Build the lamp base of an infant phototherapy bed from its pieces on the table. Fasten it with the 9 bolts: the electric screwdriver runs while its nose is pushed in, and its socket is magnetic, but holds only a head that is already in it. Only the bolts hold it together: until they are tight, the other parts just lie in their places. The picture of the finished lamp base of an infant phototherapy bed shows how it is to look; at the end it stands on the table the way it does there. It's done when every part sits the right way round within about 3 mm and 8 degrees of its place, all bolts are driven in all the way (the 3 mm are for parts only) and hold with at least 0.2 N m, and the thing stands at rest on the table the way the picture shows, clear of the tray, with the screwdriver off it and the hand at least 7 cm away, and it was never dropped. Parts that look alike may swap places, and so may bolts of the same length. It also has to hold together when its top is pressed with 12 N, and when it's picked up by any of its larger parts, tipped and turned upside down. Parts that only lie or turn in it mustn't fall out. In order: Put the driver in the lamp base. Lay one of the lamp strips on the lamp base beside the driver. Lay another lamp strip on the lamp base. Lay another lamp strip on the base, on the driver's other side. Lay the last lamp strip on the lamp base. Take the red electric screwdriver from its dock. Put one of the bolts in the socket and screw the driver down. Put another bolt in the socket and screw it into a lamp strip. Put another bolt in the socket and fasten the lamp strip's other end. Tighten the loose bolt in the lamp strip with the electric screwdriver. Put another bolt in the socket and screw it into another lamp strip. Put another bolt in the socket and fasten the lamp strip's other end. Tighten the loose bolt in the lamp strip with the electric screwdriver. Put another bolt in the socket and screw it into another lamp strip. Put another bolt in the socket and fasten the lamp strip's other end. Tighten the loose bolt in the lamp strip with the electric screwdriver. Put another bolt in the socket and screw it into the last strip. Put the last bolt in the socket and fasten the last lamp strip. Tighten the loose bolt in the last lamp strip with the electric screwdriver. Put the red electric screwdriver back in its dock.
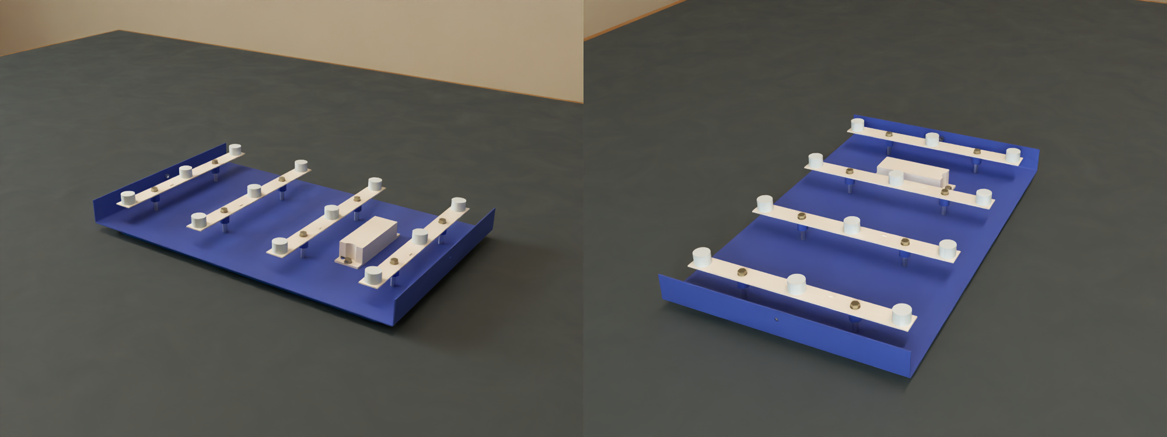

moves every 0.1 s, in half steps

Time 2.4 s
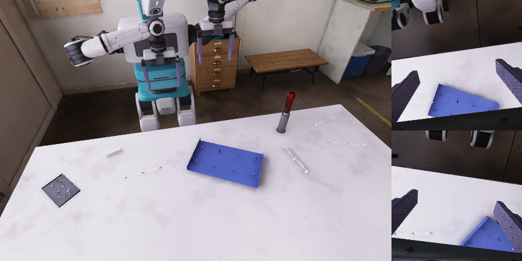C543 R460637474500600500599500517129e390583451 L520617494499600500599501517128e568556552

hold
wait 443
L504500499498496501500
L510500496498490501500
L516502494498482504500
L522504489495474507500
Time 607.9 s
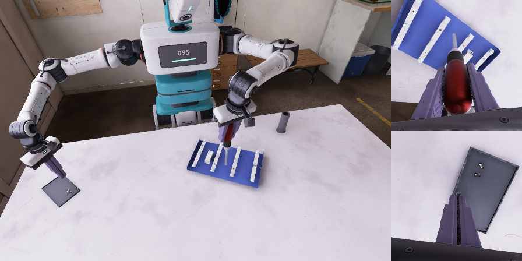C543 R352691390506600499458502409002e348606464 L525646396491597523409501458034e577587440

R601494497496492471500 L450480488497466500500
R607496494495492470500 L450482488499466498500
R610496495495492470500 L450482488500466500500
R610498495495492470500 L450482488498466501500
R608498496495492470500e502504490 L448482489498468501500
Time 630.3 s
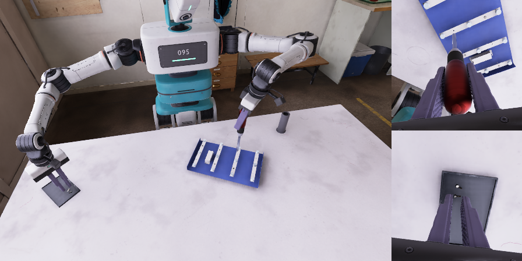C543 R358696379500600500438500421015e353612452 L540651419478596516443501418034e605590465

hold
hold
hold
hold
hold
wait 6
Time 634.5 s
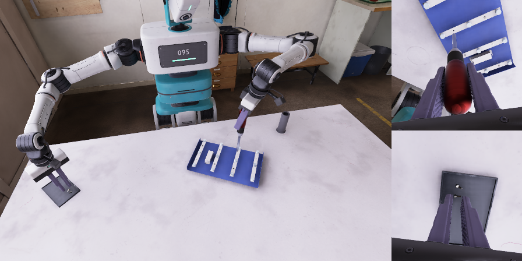C543 R358696379500600500438500421015e353612452 L540651419478596516443500418034e605590465

hold
hold
hold
hold
hold
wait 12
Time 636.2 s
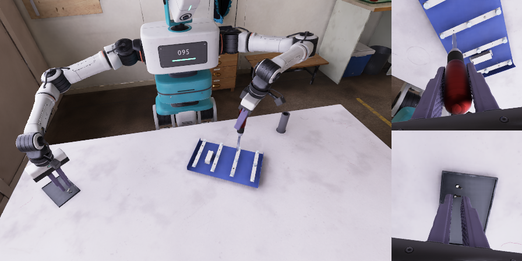C543 R358696379500600500438500421015e353612452 L540651419478596516443500418034e605590465

hold
hold
hold
hold
hold
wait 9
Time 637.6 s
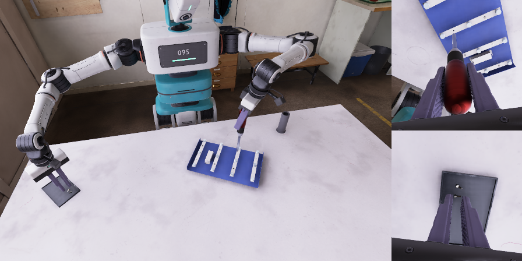C543 R358696379500600500438500421015e353612452 L540651419478596516443500418034e605590465

hold
hold
hold
hold
hold
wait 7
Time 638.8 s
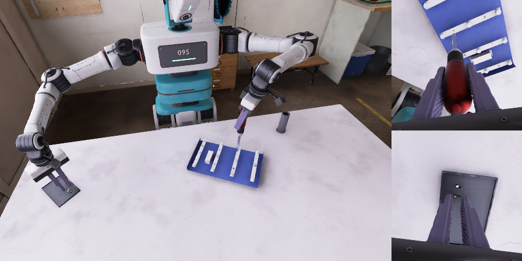C543 R358696379500600500438500421015e353612452 L540651419478596516443500418034e605590465

hold
hold
hold
hold
hold
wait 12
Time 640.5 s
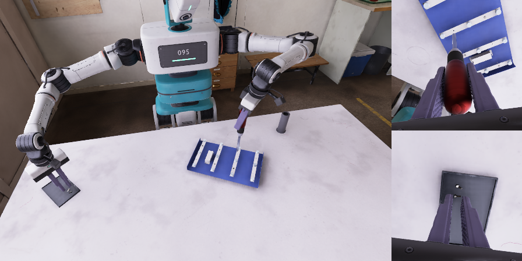C543 R358696379500600500438500421015e353612452 L540651419478596516443500418034e605590465

hold
hold
hold
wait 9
R500502500
R502504499 L502500499
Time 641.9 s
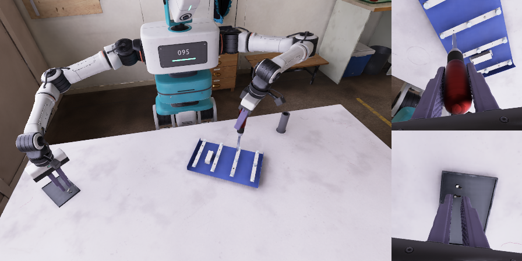C543 R358696379500600500438500421015e353612452 L540651419478596516443500418034e605590465

R503508497501498502500 L502504499
R502512496 L503510497
R502514496500498500500 L504512499
R502516499 L503510500
R502514499500498500500 L500508500
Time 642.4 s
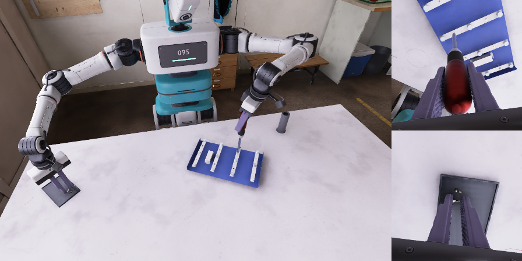C543 R359699378499600501440500420015e354614451 L541654419478596516443500418034e605591465

R500510500500498500485 L500506500
R500506500 L502502499
L502500499
L500500500
hold
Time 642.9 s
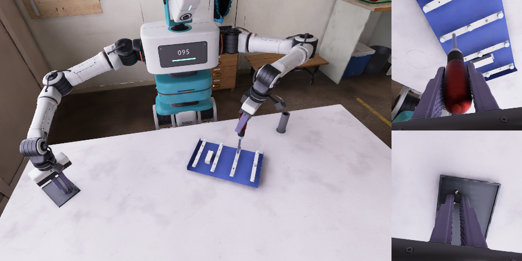C543 R359701378499600501440500420012e355614450 L541655419478596516443500418034e605592465

R500502500
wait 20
R500500500
R500496500
R498490501
R497486503 L502500499
R495490504
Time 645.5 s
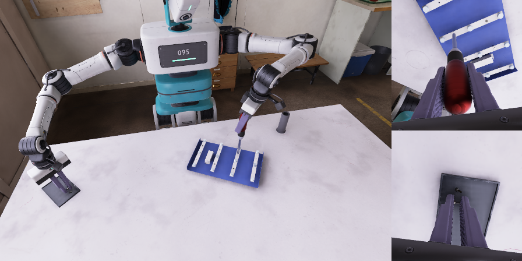C543 R359699379499600500440500420012e354613451 L542655418478596516443500418034e605592465

R494500505 L499502498
R494508505 L497502500
R495512504
R498510501500500500514 L500504500
R500506500500500500503
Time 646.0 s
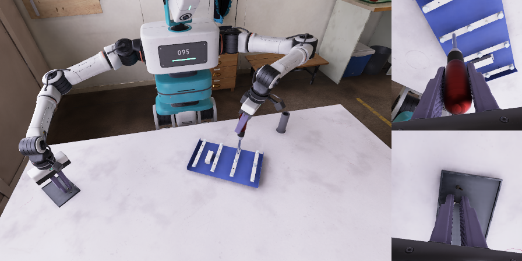C543 R358701379500600501440500420012e354614452 L541656418478596516443501418034e605592465

hold
hold
hold
R500500500
R499496498
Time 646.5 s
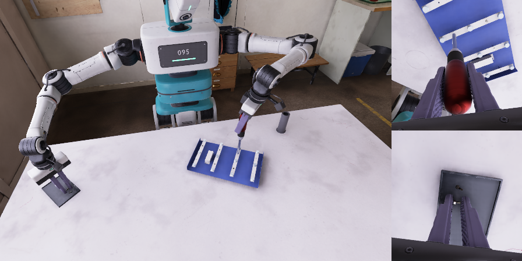C543 R357701380499600501440500420015e354614452 L541656418478596516443501418034e605592465

R499490498500496500500
R500486500500490500500
R500486500500480500500
R499488498500470500497
R499492498500458500507
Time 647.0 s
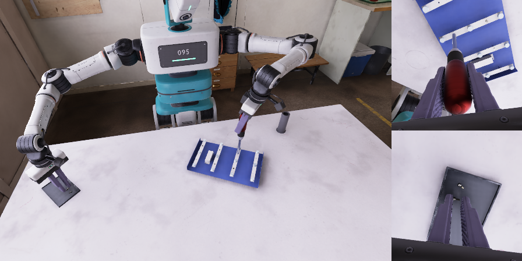C543 R357697379499600500457500410015e353613452 L541656418478596516443501418034e605592465

R499496498500452500500
R499498496500450500500
R499500496500448500500
R499500498500448500500
R497498497500450500500
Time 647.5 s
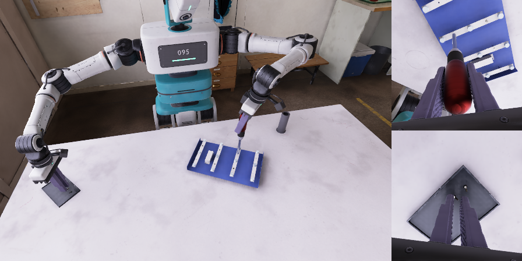C543 R357697379499600500505500400012e354613452 L541656418478596516443501418034e605592465

R497498497500450500500
R497498497500448500497
R499498498500448500506
R500498497500448500500
R499498496500448500500
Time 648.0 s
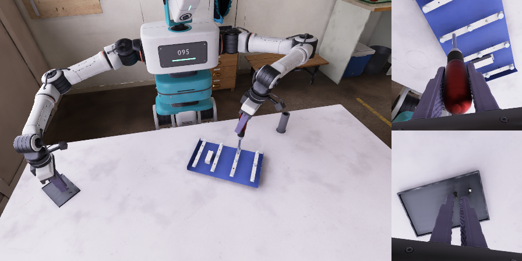C543 R356696378500600500549500413012e354613451 L541656418478596516443501418034e605592465

R497498497500450500500
R497498497500456500500
R499498498500462500500
R500498500500474500500
R500498500500484500500
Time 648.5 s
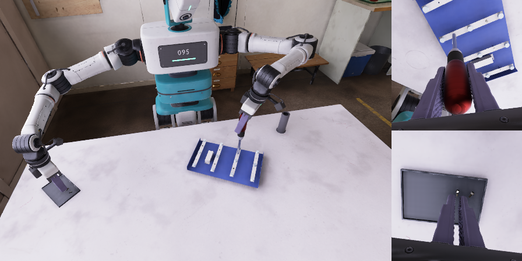C543 R356696377500600499579499439008e354613451 L541656418478596516443501418034e605592465

hold
hold
hold
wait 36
R500502500
R499504498 L498502501
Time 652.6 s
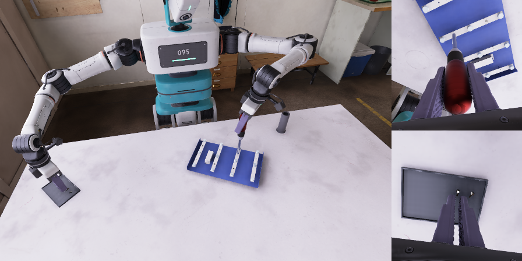C543 R356696377500600499580499440008e354613451 L541656418478596516443501418034e605592465

R499510498
R500514500 L498504501
R503516500 L498504501
R502518499e502498496 L498502504
R499516498
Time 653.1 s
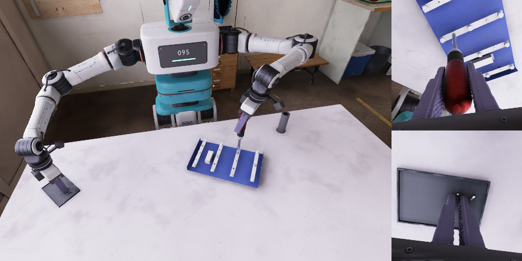C543 R356700377500600500580500440008e355613450 L541656419478596515443500418034e605592465

R499510498
hold
R500502500
R500502500500500500493
R500504500
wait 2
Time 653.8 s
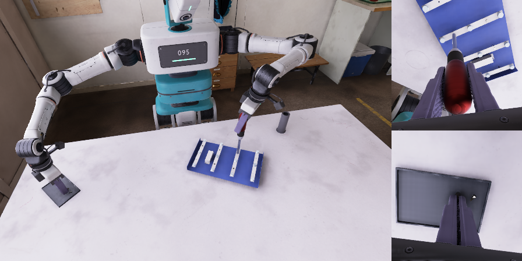C543 R356701377500600499580499440002e355614450 L541656419478596515443500418034e605592465

hold
hold
hold
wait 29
R501502502
R501494502 L500502500
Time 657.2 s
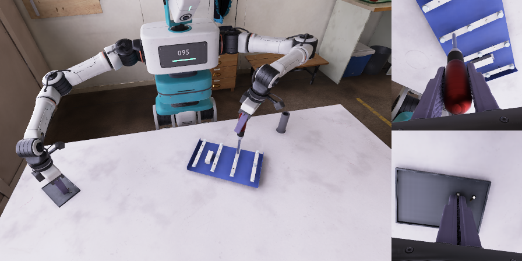C543 R356701377500600499580499440002e355614450 L541656419478596515443500418034e605592465

R501484502 L502504499
R506468500502502499500 L503506497
R517462501502504496500 L503506497
R538464501501508489500 L503508497
R562472504501514480500 L505510496
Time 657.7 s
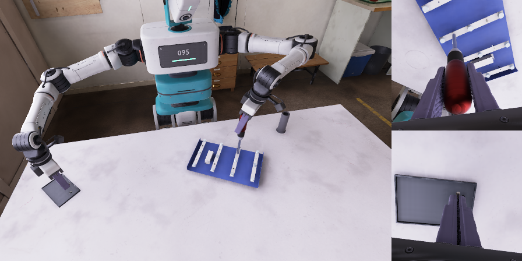C543 R362692378506600500577495436002e354611451 L541656418477596516443500418034e605592465

R586482504502518475500
R602492504502522469500 L503508497
R609496503502524466500
R609498506502524466500
R609498506504522468500 L503508497
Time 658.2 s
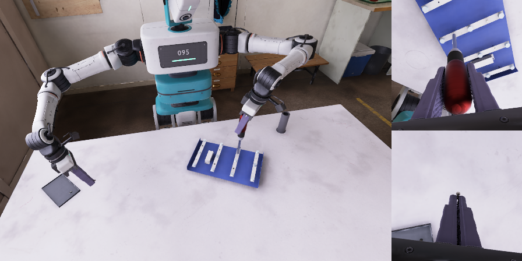C543 R391690380534594498557477421002e353612453 L542656418477596516443501418034e605593465

R607496507505522466500
R607494507507522465500 L503510497
R607492507509520465500
R609492506512518465500
R609492506512518465500
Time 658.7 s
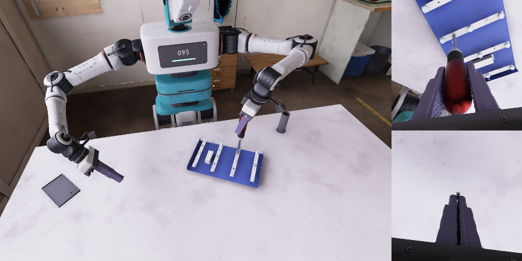C543 R418688382559580497534471411002e354616453 L542657418477596516443501418034e605593465

R607492507511520467500e506514495
R607490507511520467500
R606488506512516465500
R606490506515514466500
R605490504518514466500 L503508497
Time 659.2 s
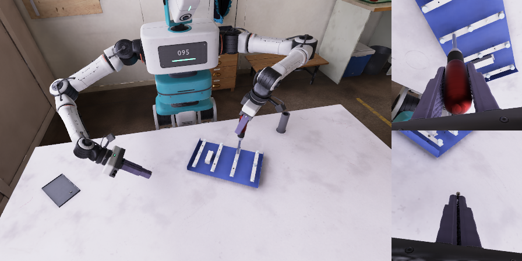C543 R451685385583556494507478403002e357623450 L541657418477596517443501418034e605593465

R605490501518512466500
R603488500518510466500
R601488500516510467500 L503508497
R591488500516510470500
R578490501515510474500
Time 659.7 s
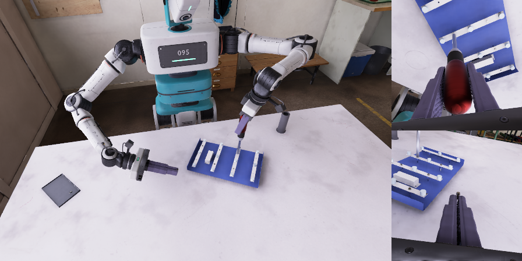C543 R478682385595529493494495400002e368638446 L542657418477596517443501418034e605593465

R557492501510508481500e526530496 L503508497
R534496502505504488500 L503510497
R515498502
hold
R500502500500500500500
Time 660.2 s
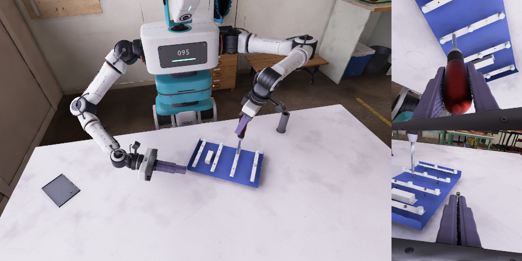C543 R485681386597522491491500400002e372643446 L542657418477596517443501418034e605593465

hold
R502500499
hold
hold
hold
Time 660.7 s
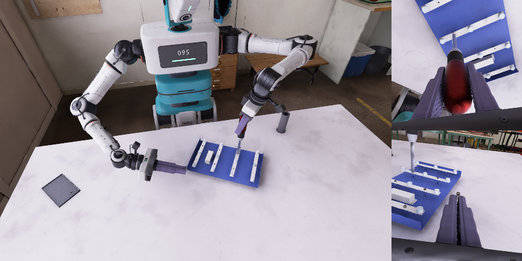C543 R485681386597522491491500400002e372643446 L542657418477596517443501418034e605593465

hold
hold
hold
hold
L503504497
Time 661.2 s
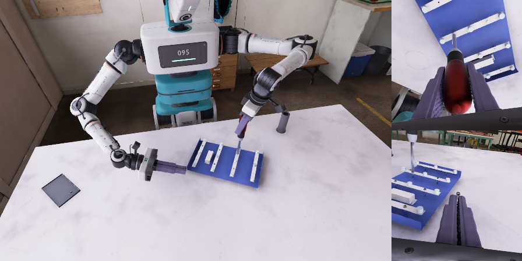C543 R485681386597522491491500400002e372643446 L542657418477596516443501418034e605593465

L502502499
L500500500
L500498500
L500496500
L499496498
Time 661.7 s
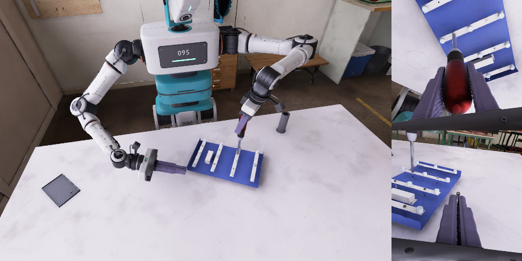C543 R485681386597522491491500400002e372643446 L541657418478596516443501418034e605593465

hold
hold
L500496500
hold
hold
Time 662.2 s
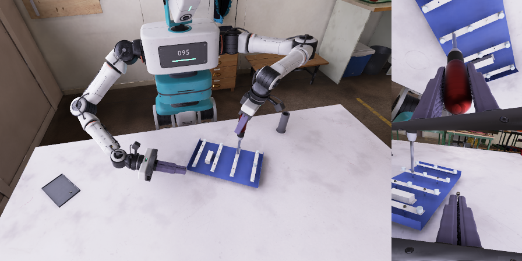C543 R485681386597522491491500400002e372643446 L541657418478596516443501418034e605593465

hold
hold
hold
hold
hold
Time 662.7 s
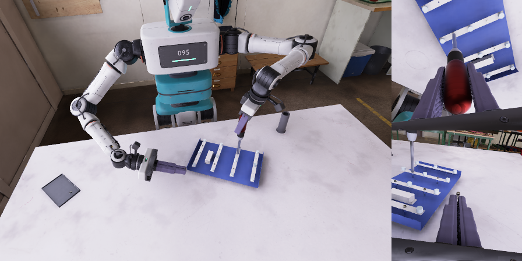C543 R485681386597522491491500400002e372643446 L541657418478596516443501418034e605593465

hold
hold
hold
L500492500
L499486496
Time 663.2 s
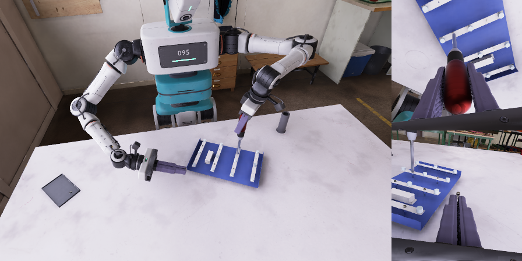C543 R485681386597522491491500400002e372643446 L541656418478596516443501418034e605593465

L495478488500496500500
L489476475500490500500
L481476448500482500500
L475482432500478500500
L472490429499476498500e460486458
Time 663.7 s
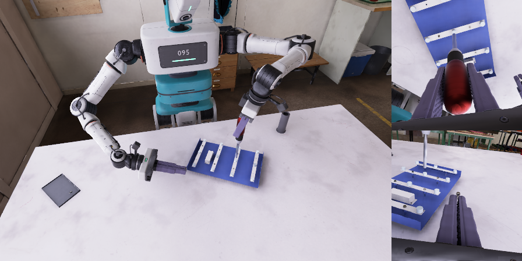C543 R485681386597522491491500400002e372643446 L537650406476596513456501410034e600590458

L473498436499476498500
L479500455498484501500
L487502476498492501500
L496500490
L499498498499498498500
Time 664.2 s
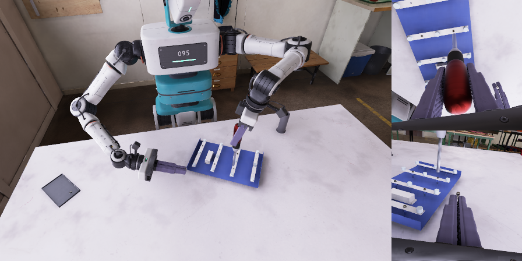C543 R485681386597522491491500400002e372643445 L533651397475596510466501406034e594589451

L500498500
L500498500500500500500
hold
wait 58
L500500500
L503502500
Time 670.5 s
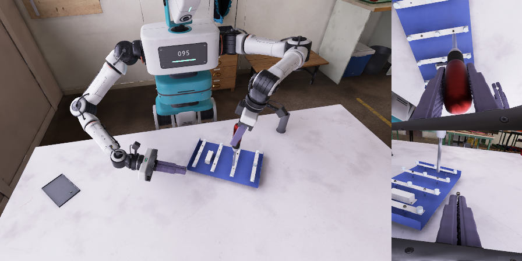C543 R485681386597522491491500400002e372643445 L533651397475596510466501406034e594589451

L503506500
L503510500
L504512499
L504512499
L502512499
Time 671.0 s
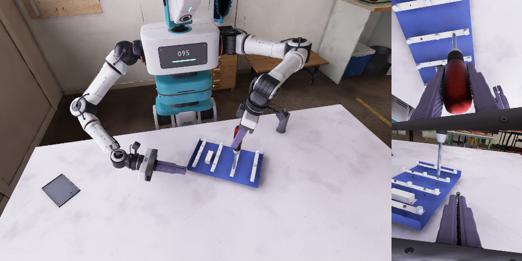C543 R485681386597522491491500400002e372643445 L534654397475596510466501406034e594590452

L499510498
L500508500
L501506502
L503508500
L504512499
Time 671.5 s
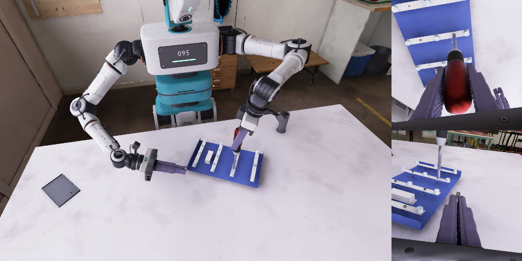C543 R485681386597522491491500400002e372643445 L534656397475596510466501406034e594591452

L504514499
L504512499
L506512500
hold
hold
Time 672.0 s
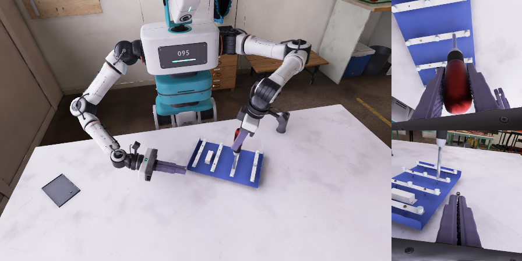C543 R485681386597522491491500400002e372643445 L534657397474596511466501406034e594592452

hold
hold
hold
hold
hold
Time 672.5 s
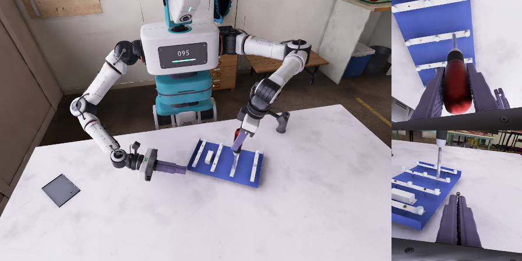C543 R485681386597522491491500400002e372643445 L534657397474596511466501406034e594592452

L504510499
hold
hold
hold
hold
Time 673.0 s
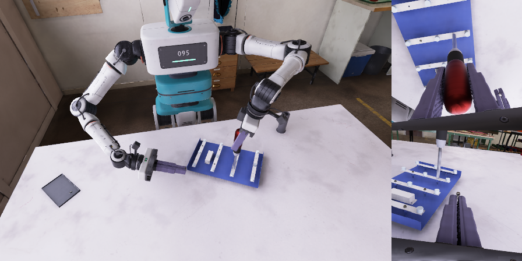C543 R485681386597522491491500400002e372643445 L534657397474596510466501406034e594592452

hold
hold
hold
hold
hold
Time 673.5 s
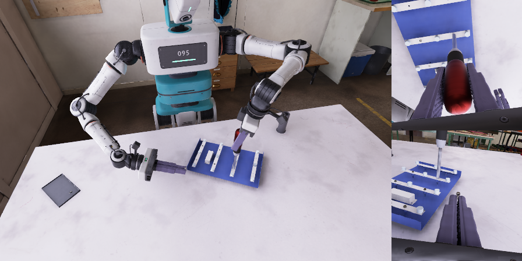C543 R485681386597522491491500400002e372643445 L534657397474596510466501406034e594592452

hold
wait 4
L503506500
L502502499
L500500500
L498498501
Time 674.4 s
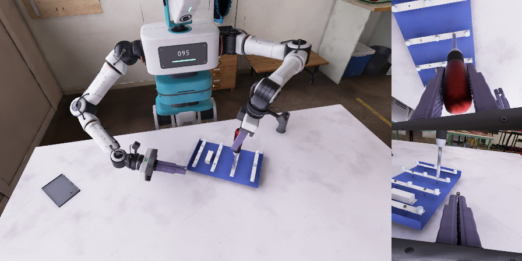C543 R485681386597522491491500400002e372643445 L534657397474596510466501406034e594592452

L497498500
L499496498
hold
hold
hold
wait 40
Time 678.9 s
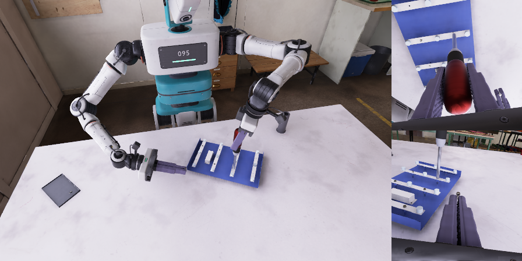C543 R485681386597522491491500400002e372643445 L533657397475596510466501406034e594592451

hold
hold
L500494500
L500490500
L497482500
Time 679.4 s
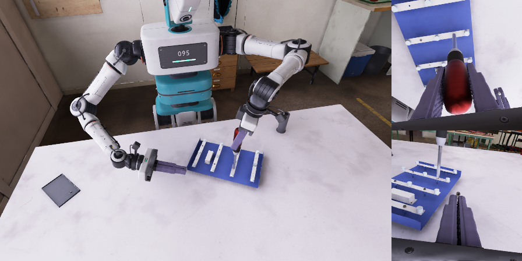C543 R485681386597522491491500400002e372643445 L533655397475596510466501406034e594591451

L490474498
L472466495
L454462490500498500500
L437464489
L426466488500498500500
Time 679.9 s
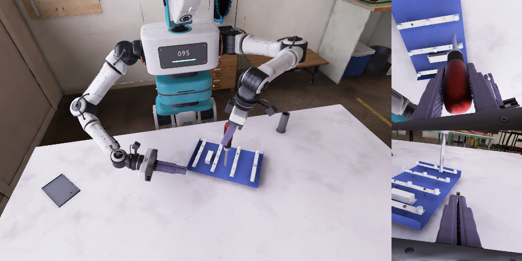C543 R485681386597522491491500400002e372643445 L522646394475596510467501406034e588587447

L419468486500496500500
L417466487
L417464484498498501500
L416466483498496501500
L416468483500496500500
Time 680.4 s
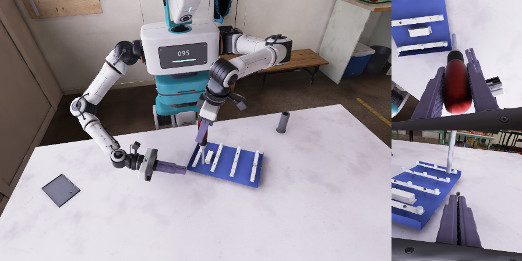C543 R485681386597522491491500400002e372643445 L501638390475596509470501405034e570582437

L418470482
L429480485498498501500
L444494491
L465502496498498501500
L483506499
